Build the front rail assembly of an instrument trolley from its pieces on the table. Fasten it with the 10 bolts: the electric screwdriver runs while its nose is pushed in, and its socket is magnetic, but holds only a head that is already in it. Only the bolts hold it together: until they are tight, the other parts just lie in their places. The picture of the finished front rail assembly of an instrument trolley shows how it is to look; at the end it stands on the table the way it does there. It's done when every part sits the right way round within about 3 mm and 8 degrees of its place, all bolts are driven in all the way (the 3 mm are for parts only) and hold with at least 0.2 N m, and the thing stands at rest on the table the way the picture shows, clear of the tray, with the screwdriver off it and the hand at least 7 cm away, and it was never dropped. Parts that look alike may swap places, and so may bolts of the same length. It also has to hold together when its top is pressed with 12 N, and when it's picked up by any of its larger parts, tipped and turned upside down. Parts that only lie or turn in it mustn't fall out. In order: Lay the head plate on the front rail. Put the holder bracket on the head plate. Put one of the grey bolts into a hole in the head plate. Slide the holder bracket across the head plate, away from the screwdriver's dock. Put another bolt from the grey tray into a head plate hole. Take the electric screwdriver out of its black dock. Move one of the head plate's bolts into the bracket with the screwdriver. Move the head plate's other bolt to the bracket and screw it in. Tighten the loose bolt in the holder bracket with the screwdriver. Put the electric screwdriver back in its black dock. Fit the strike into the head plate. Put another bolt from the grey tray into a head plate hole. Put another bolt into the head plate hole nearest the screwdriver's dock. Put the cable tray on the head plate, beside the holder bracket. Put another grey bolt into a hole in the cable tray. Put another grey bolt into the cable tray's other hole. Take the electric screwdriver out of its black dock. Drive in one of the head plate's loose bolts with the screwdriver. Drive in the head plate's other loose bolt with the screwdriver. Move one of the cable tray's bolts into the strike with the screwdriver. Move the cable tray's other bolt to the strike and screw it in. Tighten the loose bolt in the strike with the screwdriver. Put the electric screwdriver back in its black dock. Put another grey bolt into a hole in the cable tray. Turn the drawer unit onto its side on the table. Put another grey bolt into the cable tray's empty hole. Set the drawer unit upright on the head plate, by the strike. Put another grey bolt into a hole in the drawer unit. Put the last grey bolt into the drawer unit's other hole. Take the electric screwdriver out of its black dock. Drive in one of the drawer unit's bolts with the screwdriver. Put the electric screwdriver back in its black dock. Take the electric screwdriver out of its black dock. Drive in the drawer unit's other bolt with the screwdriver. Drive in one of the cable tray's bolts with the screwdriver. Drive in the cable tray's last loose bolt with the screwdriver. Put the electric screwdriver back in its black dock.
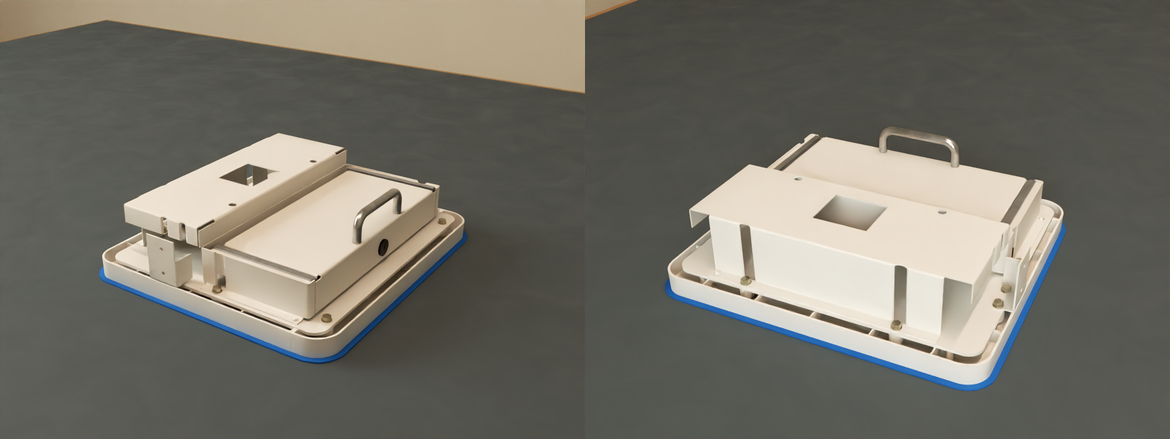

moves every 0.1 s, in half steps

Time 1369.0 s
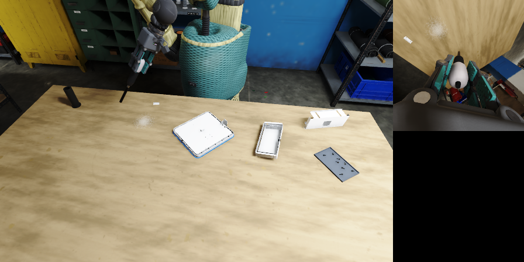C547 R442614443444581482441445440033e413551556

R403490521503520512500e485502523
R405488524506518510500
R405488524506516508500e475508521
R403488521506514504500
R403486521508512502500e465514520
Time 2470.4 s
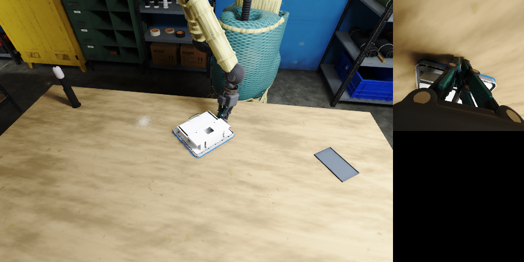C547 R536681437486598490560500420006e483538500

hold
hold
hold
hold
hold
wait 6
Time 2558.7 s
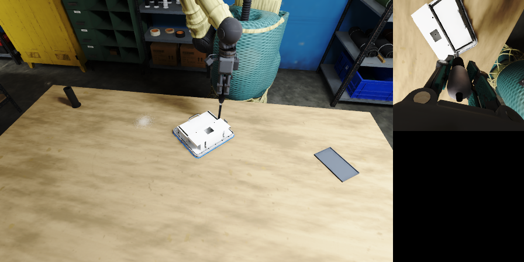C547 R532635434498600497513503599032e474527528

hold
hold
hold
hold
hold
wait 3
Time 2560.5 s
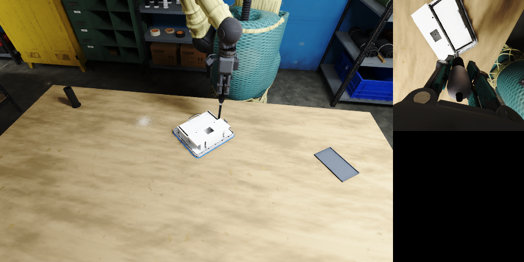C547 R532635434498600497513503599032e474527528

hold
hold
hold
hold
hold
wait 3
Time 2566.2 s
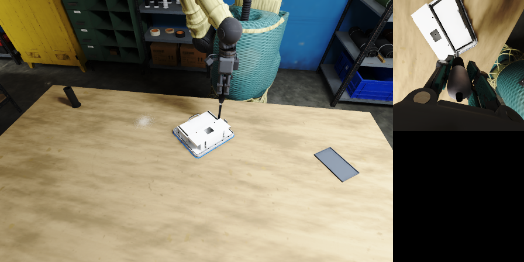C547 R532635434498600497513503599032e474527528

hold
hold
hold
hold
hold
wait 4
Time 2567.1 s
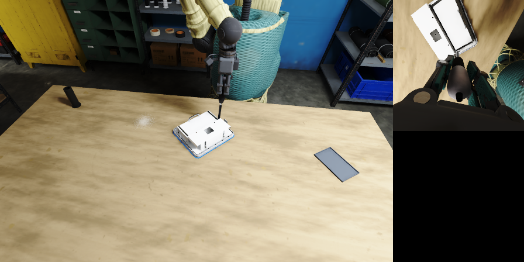C547 R532635434498600497513503599032e474527528

hold
hold
hold
hold
hold
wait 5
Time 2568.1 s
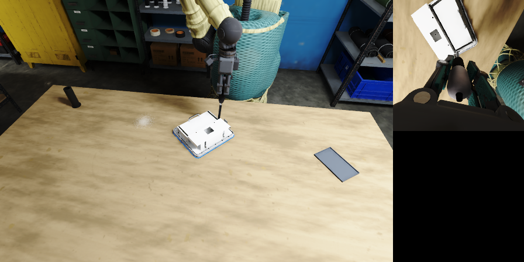C547 R532635434498600497513503599032e474527528

hold
hold
hold
hold
hold
hold
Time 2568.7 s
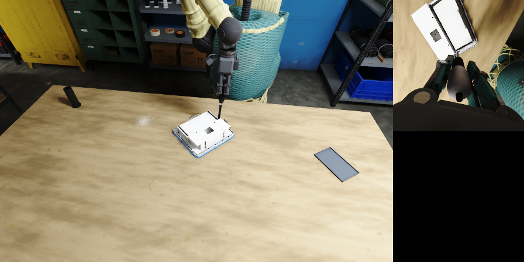C547 R532635434498600497513503599032e474527528

hold
hold
hold
hold
hold
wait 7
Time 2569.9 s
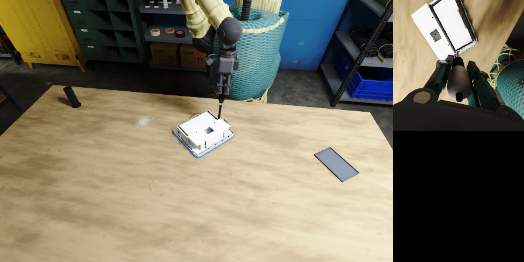C547 R532635434498600497513503599032e474527528

hold
hold
hold
hold
hold
hold
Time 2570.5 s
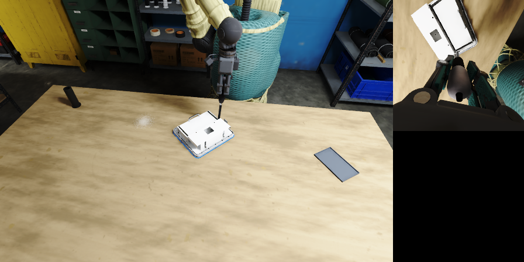C547 R532635434498600497513503599032e474527528

hold
hold
hold
hold
hold
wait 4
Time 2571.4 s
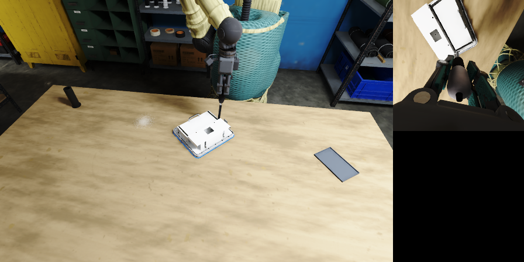C547 R532635434498600497513503599032e474527528

hold
hold
hold
R502494500e494502498
R502484500
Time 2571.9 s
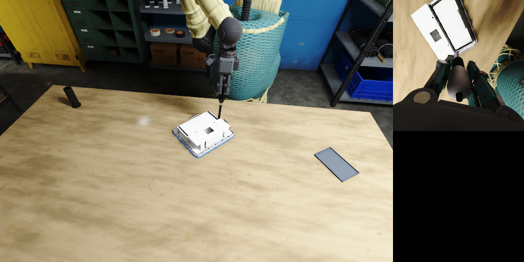C547 R532635434498600497513503599032e474527528

R500470500
R498454500498502502500
R482452499496504508500e509488528
R452468500493510518500
R428484499489518526500e526480537
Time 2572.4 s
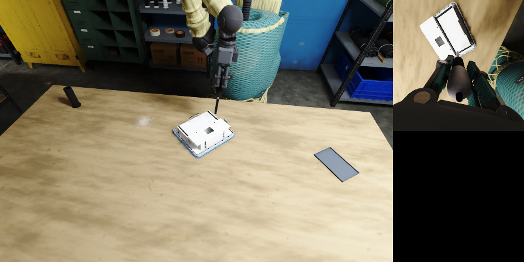C547 R527625433492600494517507598032e476524534

R422490500489520529500e515488529
R422492500489520531500e525486525
R422492500489520531500
R424490502491520532500
R424490506493520532500e561480517
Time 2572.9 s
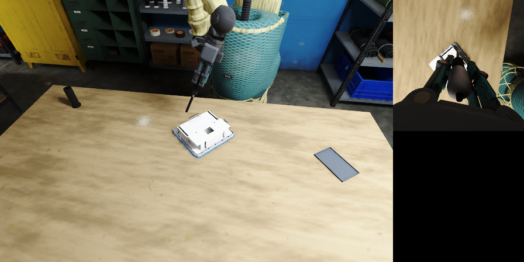C547 R505623434464593488531523592032e485520542

R420492506493520532500
R416492506493522532500e560486505
R414488506495522532500
R412490504497520532500e561494487
R408490504497520532500
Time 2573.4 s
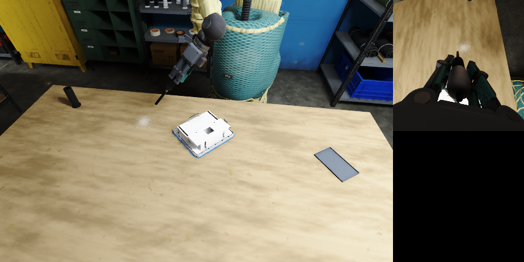C547 R482621435438578493539538584032e500517542

R402488501497520532500e547502470
R396488501499518530500
R390494501501514528500e524508461
R394492501503510526500
R398484505503506522500e501508474
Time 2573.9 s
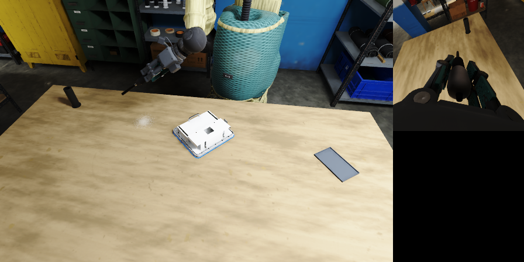C547 R454619435420560504540549578032e508518533

R397482509505502518500
R393486513507498516500e476506491
R393490513507492512500
R397490511508488508500e458502506
R397490511510484506500
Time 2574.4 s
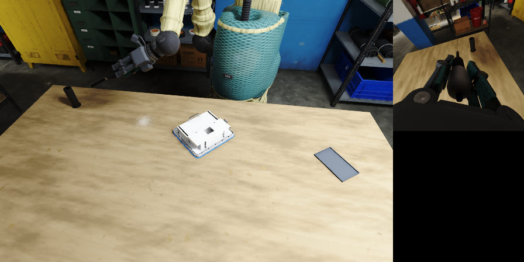C547 R425615438413549504531549582032e500519532

R397494509514478505500e439504525
R399496509516474501500
R401494513516472495500
R407490516516470493500e415506564
R411490518516468491500
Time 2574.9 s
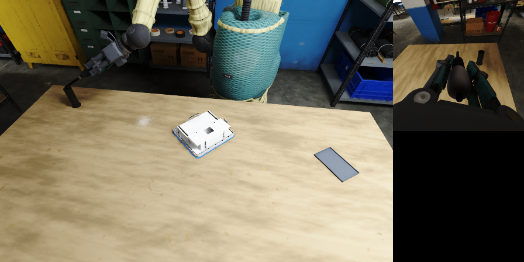C547 R398613440415552490511536593032e480521543

R415494522517470487500
R421492522519472485500e410526576
R427490525521474483500
R427492529519478479500e409540568
R428492531519484477500
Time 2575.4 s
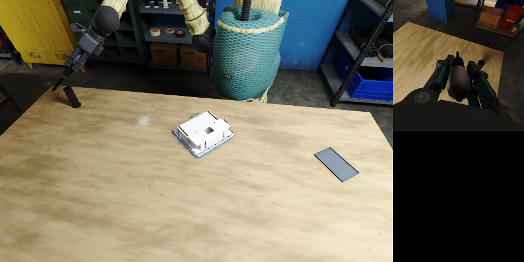C547 R377612446429568481492518598032e456528563

R432490531519488475500e412550548
R436490531517492471500
R436492535515496469500
R440496533513502469500
R444494531513506469500e447544487
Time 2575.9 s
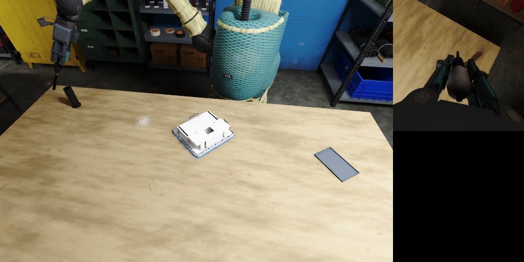C547 R359611455453588490489506599032e435541570

R449496530511510469500
R453496530507514468500
R459494528505516468500
R463494526505516470500
R463496526503516470500e463540470
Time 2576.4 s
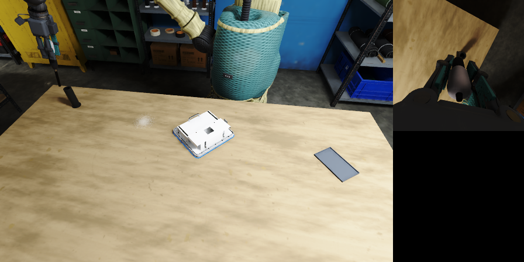C547 R346610464482598500502500600032e424552564

R465500524501518470500
R471506523501516474500e476528467
R483514513501510484500
R496514506500506494500
hold
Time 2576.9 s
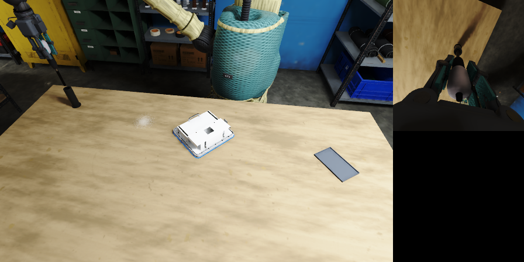C547 R339613468502600502513498599032e418559558

hold
R502496500
hold
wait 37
R502506500
R502522498502500500500
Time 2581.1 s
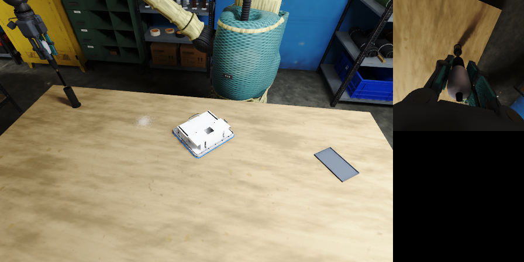C547 R339614468502600502514498599032e418559559

R502538498
R502550496
R502556496
R504562498e486518507
R504556498
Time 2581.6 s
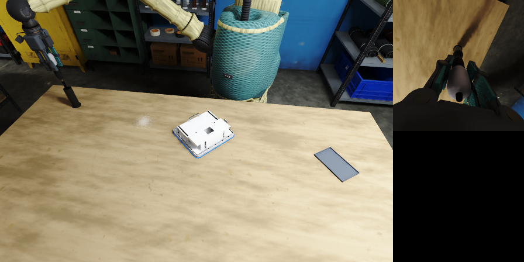C547 R339629468502600503514497599032e415562559

R502546500
R502536500
R502530502
R500526502
R502522500
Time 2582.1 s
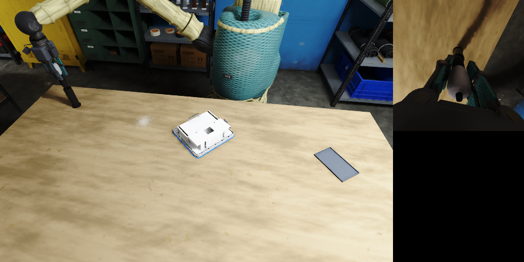C547 R339640468502600503514497599032e413565560

R504516500
R504510500e492508506
R502506502
R500508502
hold
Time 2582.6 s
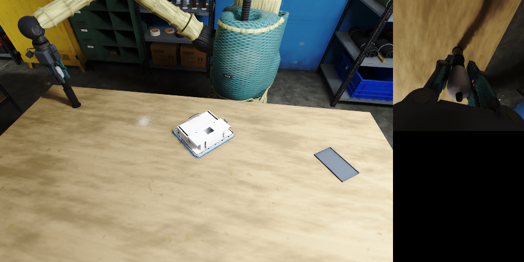C547 R339644468503600503514497599032e412566561

hold
hold
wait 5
R500502500500500500524
hold
hold
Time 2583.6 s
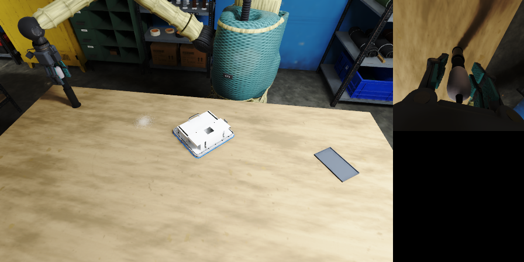C547 R339644468503600503514496599057e412567560

hold
R502498500
hold
hold
hold
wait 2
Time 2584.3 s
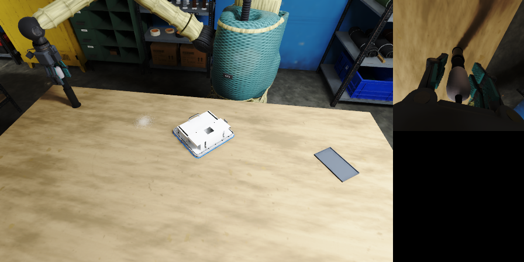C547 R339644468503600503514497599056e412567561

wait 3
R502490500
R502478502
R502456502
R502434500
R502424498498500502500
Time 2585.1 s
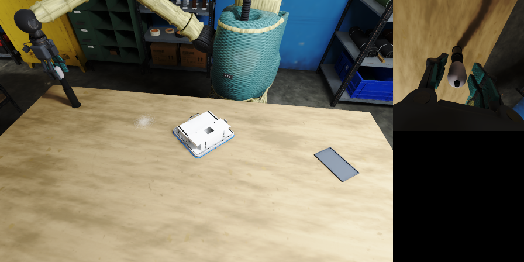C547 R339636469503600503514497599056e414564560

R502426496e514482503
R502440498498500504500
R502460500498500504500
R504478500
R502490500
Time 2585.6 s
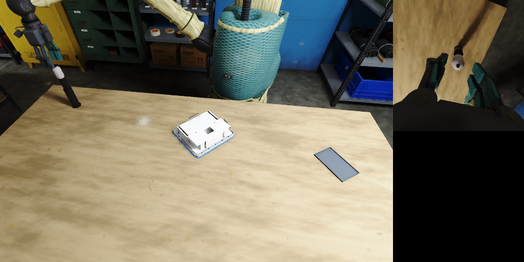C547 R340622468500600501514499599056e417560561

hold
hold
R502498500
hold
hold
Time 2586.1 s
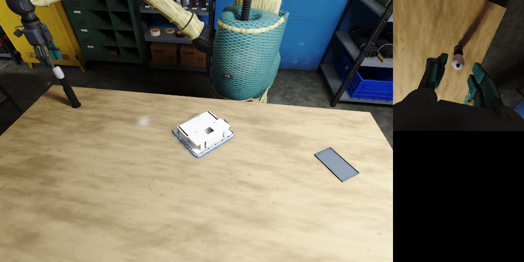C547 R340622468500600501514499599056e417560561

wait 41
R502506500
R500518500
R500530500500500498500
R500536500
R502538500e490514504
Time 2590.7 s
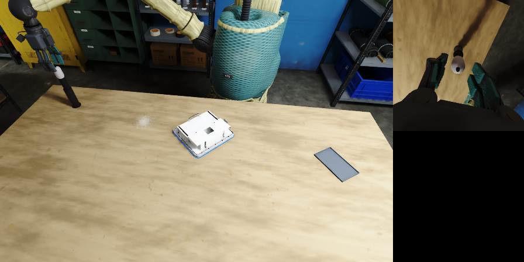C547 R339628468501600501514499599056e416561561

R502538500502498500500
R502534500
R502530498500500500500
R504524498
R502518500
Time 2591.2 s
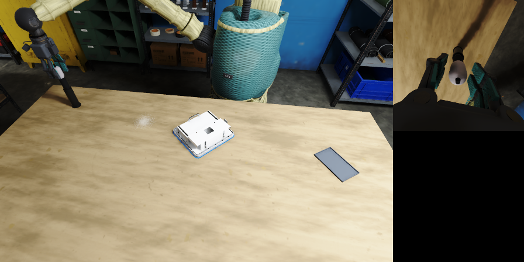C547 R339637468501600502513498599056e414564561

R500508500
hold
R502498500500500500460
R502498500500500500460
R502500500500500500460
